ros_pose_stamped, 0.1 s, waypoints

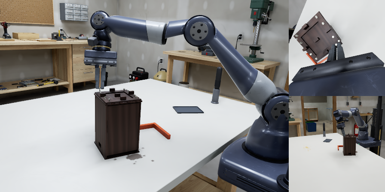R 542 374 222, -23 21 -95, 65 76 2, 6. Base. Camera -118 867 436, 64 -71 -29, -73 -68 6
pose: {position: {x: 0.5415, y: 0.3740, z: 0.2221}, orientation: {x: -0.338, y: -0.928, z: -0.063, w: 0.145}}
gripper: {position: 0.0060}
base: {forward: 0.0000, left: 0.0000, turn_left: 0.000}

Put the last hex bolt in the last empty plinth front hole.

pose: {position: {x: 0.5411, y: 0.3740, z: 0.2179}, orientation: {x: -0.339, y: -0.928, z: -0.060, w: 0.144}}
gripper: {position: 0.0001}
base: {forward: -0.0006, left: 0.0008, turn_left: 0.000}
